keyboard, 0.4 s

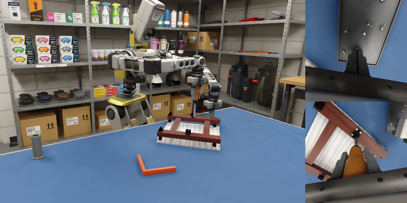R 254 324 1291, 0 100 0, 79 0 61, 35. L 386 492 1400, 0 100 0, 92 0 40, 2. Base. Camera 507, 0 26 96, 100 -1 0

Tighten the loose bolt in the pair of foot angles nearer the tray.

R> f2 s1 x35 L> x2
